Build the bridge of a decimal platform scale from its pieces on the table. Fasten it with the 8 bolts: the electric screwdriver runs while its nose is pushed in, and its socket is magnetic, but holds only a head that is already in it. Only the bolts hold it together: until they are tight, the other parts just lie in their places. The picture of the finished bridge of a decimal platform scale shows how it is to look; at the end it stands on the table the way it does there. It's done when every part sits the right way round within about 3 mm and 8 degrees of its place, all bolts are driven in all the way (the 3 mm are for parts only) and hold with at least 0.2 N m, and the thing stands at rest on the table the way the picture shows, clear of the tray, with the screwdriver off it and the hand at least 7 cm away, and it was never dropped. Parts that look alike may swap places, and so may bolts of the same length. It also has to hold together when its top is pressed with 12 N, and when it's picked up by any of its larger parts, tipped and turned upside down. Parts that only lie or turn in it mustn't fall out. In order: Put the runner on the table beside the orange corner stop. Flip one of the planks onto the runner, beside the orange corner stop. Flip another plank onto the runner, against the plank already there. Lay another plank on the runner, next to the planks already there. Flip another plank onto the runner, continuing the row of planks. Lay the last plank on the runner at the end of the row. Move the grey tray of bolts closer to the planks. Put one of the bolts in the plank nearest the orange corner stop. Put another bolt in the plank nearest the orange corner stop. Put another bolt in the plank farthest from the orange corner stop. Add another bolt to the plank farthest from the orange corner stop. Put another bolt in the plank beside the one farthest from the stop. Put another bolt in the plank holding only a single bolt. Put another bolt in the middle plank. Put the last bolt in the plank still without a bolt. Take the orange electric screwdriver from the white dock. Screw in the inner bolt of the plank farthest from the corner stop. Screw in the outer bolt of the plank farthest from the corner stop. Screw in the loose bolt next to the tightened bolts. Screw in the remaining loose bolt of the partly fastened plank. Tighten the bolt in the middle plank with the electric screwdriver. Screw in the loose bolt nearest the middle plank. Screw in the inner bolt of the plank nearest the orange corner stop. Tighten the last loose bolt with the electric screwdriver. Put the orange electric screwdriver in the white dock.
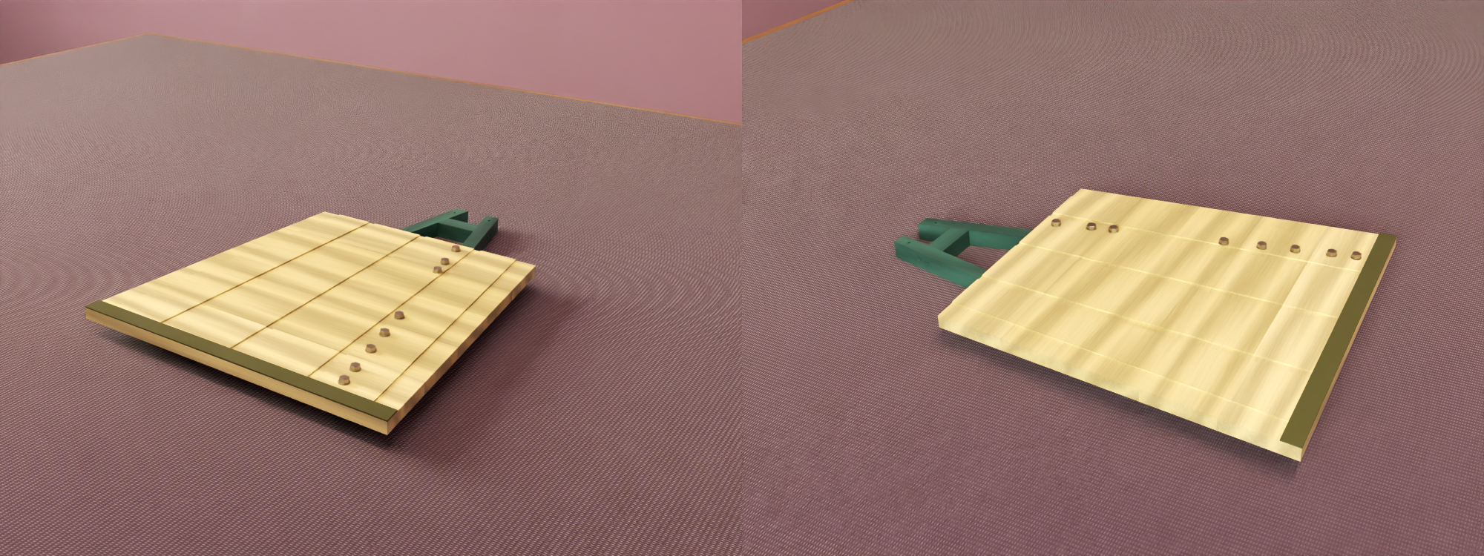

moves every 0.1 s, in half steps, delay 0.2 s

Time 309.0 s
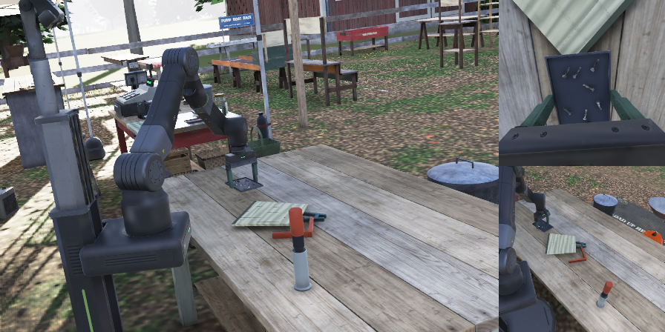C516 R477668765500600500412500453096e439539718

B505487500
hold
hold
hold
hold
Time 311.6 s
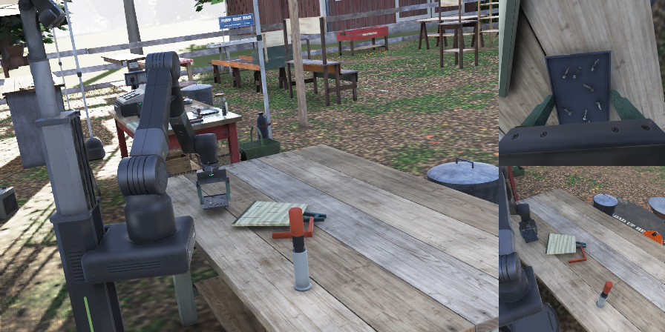C516 R445680757501600500400501491096e424541715

R501518498
R501510498
R501510498500500500514
R501506498
hold
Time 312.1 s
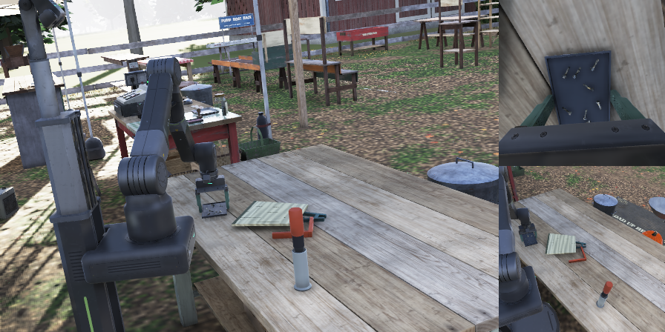C516 R444688757500600500400500493096e423546720

hold
hold
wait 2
R498498499
hold
hold
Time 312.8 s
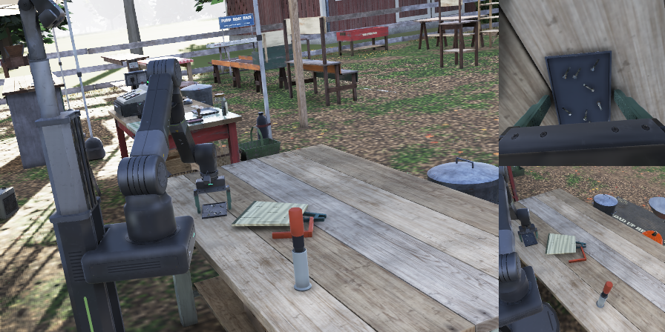C516 R445688757500600500400500493110e423547720

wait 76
R502490496502498501500
R499468493506494501500
R497456488513490502500
R495468482521484503500
R494486479526480506494
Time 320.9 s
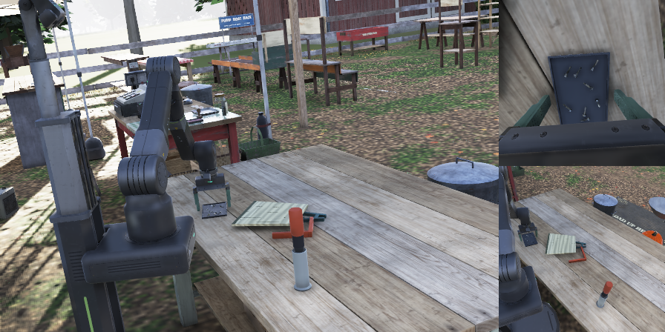C516 R444684756500600503401500490110e423544718

R494492481530482506500
R495494487532486507500
R497494492530490508500
R498494495529492510494
R495494496529492510500
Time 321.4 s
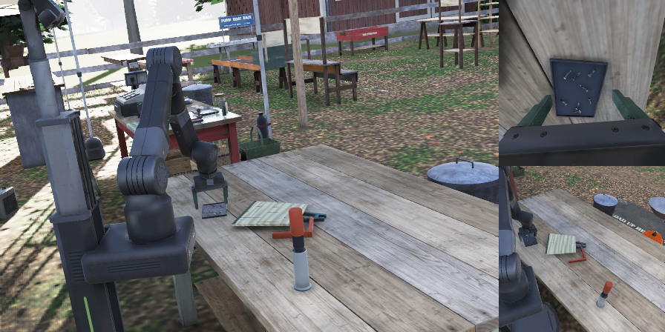C516 R443680752493596529403501475104e426537711

R495494496529492510494
R493494496528492511500
R493492496531492513494
R495490497536492513500
R497490496538490514494
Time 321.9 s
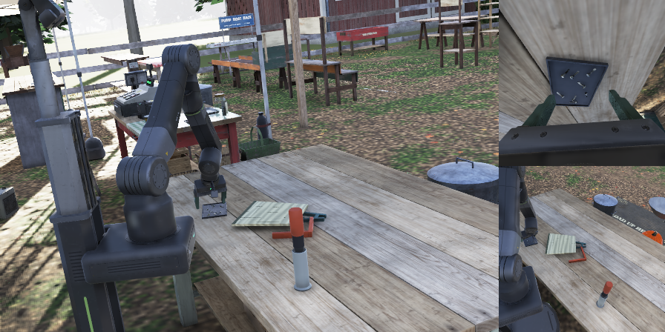C516 R442679751484584551405501470086e441536706

R497496496531492513500
R497510496524494510494
R495516497514496507500
R496510498507498504494
hold
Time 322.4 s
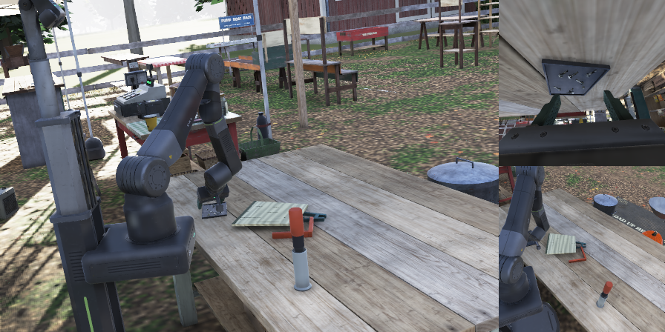C516 R441680750474566570407501464074e459545705

R499500497502500501494
hold
R498498499500500500494
R498498499
R499498497500500500494
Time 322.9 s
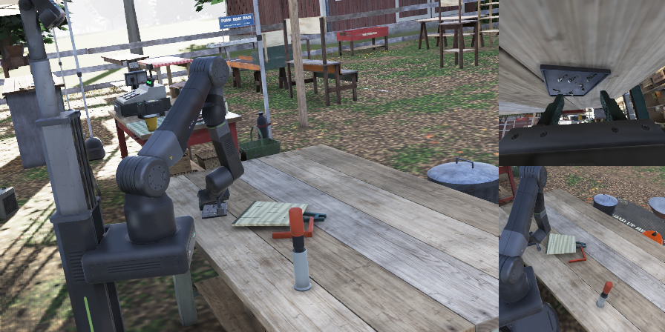C516 R441681751473564572407501464056e462549706

hold
R499498497500500500494
hold
R498500499500500500494
hold
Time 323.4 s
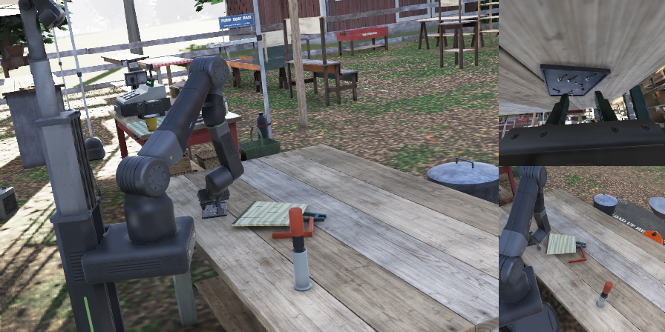C516 R441680750473564571407501464044e462548706

R498498499500500500494
hold
R499498497500500500494
hold
R501500498500500500494
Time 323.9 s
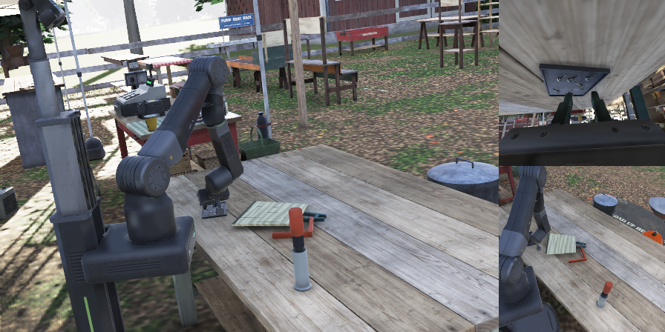C516 R441680751473564571407501464026e462548706

hold
R498498499500500500494
R498498499
R499498497500500500496
hold
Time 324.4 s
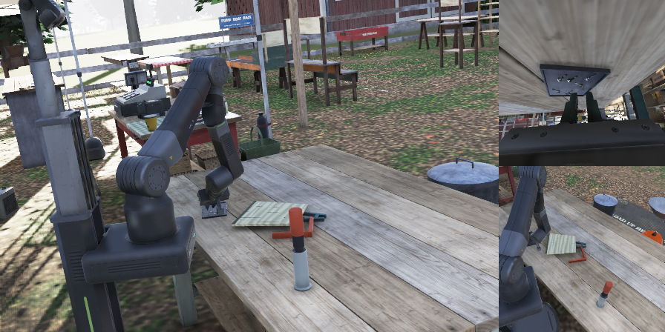C516 R441680751473565571407501464014e462548706

hold
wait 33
R497500501
R490506515
R486510529
R482512536
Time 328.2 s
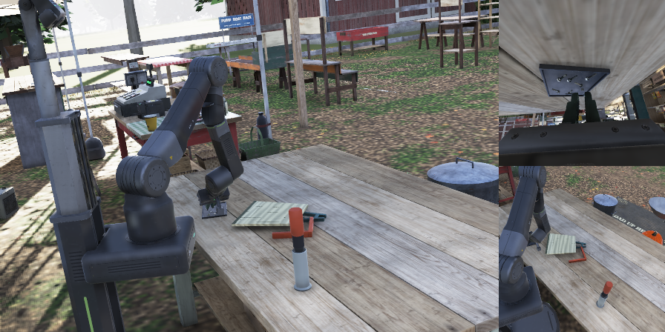C516 R441681751473565571407500464010e462548706

R482512536
R485512526502502501500
R492512516
R496512507
R497510501
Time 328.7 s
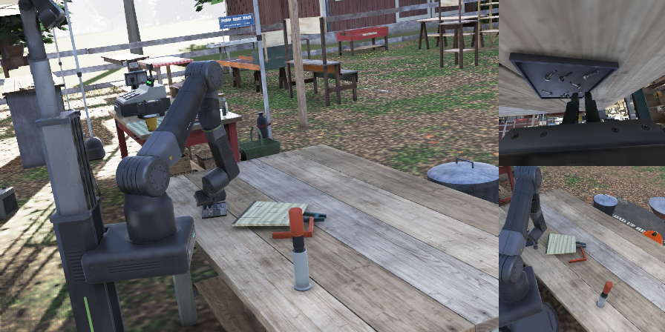C516 R437684760473564572407500464010e457552712

R498504499
hold
R500504500498500499497
hold
hold
hold
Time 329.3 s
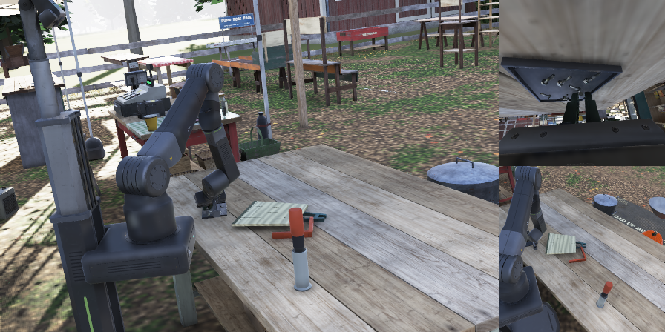C516 R437686761473564572407500465010e457554713

hold
hold
R499504497500500500497
hold
hold
hold
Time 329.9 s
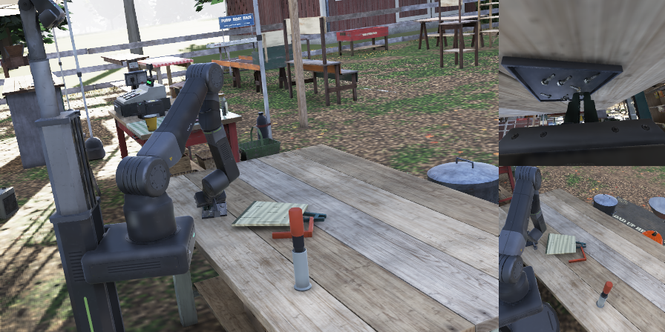C516 R437686761473564572407500464006e457554713

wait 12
R502494496496500498500
R505472494495498497500
R515456487491494496505
R536466473484488492500
R555484460475484488500
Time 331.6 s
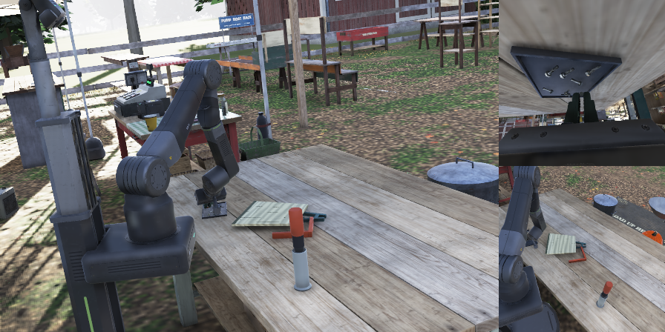C516 R438682760473566570407500463006e456551712

R565494454469484485500
R568498453469484482500
R569498454469482481500
R569496454471482481500
R569496454472484480500
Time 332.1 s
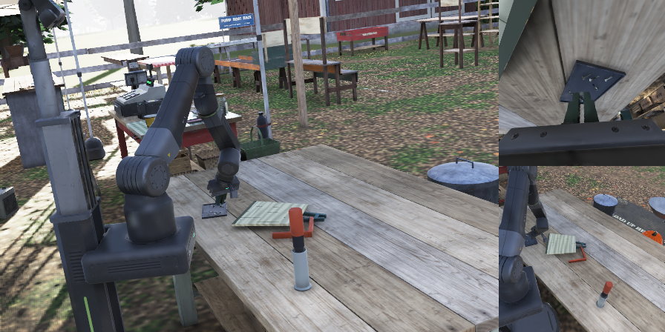C516 R453678749472583548414500450006e452539704

R569496454473484478500
R569496454473482478500
R570496452473482478500
R572496453474482476500
R572496453475482474500
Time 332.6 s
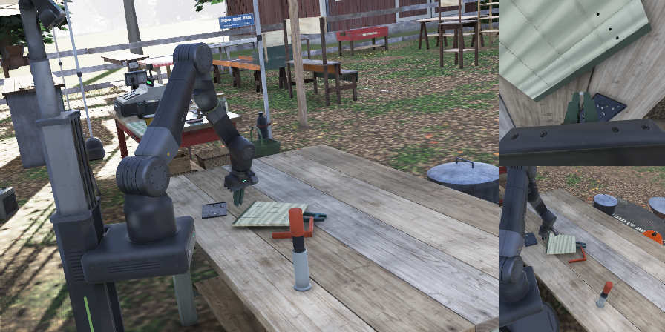C516 R471677737482596522423500436006e451536701

R570494452475482474500
R568494453476482473500
R569494454477482473500
R571492455477482473500
R574492454480482472500
